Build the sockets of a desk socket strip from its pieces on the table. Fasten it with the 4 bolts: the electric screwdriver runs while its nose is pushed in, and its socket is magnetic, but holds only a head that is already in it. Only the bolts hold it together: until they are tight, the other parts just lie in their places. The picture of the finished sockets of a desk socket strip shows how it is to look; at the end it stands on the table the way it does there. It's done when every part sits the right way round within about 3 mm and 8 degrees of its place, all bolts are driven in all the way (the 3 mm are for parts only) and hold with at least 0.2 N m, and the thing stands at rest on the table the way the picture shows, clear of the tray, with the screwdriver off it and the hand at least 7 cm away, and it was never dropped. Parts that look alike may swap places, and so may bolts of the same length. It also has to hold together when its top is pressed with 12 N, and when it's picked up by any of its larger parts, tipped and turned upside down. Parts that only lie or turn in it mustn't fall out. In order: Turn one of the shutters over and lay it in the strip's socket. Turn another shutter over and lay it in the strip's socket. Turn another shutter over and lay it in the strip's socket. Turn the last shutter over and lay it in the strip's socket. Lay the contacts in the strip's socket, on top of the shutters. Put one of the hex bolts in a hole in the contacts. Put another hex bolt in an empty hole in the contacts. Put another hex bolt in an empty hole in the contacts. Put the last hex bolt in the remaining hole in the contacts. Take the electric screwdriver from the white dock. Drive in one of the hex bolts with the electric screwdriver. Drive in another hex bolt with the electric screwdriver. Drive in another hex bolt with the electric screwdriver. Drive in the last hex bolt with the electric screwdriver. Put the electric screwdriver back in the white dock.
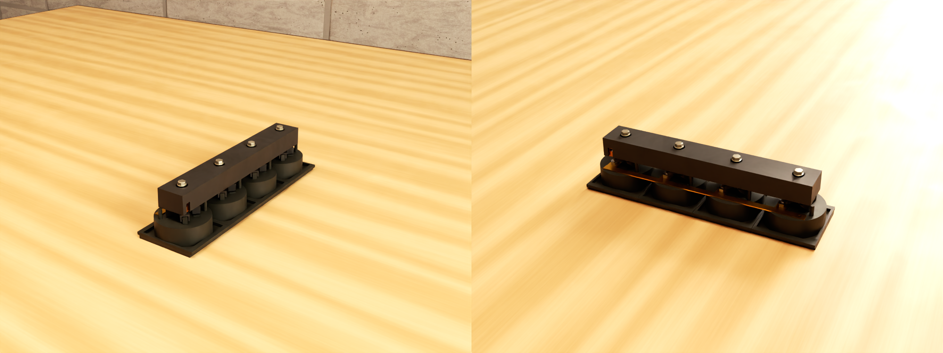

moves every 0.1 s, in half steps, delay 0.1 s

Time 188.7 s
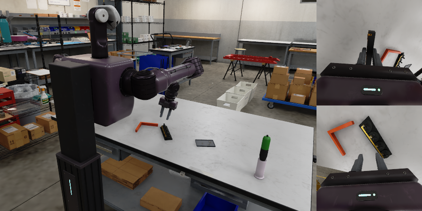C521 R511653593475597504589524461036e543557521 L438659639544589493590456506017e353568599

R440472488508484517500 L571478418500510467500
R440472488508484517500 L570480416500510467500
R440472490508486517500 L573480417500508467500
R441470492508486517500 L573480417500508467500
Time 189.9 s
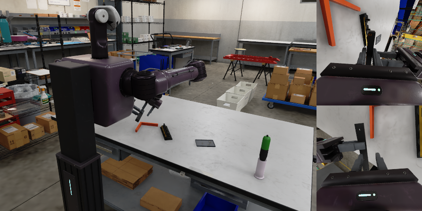C521 R482646590451587508586550486036e546560518 L479651597585551486550414493017e354576599

R494508497 L513506493
hold
L502498496
hold
hold
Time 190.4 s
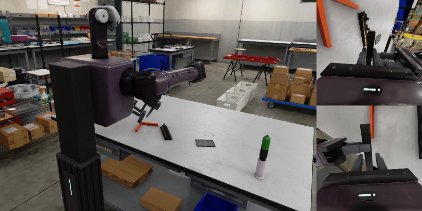C521 R481648590451587508586550486036e546562519 L482652596585550486550414492017e357578601

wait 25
R497502497
R493504498
R492508500500500503500
R492510500498500504500
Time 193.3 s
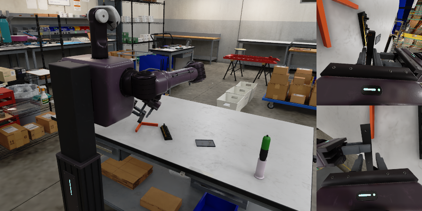C521 R480649590450587508585550486036e545563519 L482652596585550486550414492017e357578601

R490512498
R489512497
R492508497501500501500
R496504498
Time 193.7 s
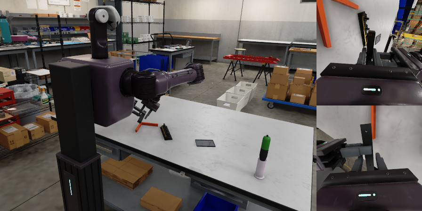C521 R479651590449586507585551485036e544564521 L482652596585550486550414492017e357578601

hold
R500500497
R500500497500500500474
hold
hold
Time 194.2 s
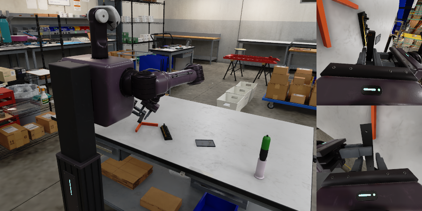C521 R478652590449585507584552486036e544565521 L482652596585550486550414492017e357578601

hold
hold
hold
hold
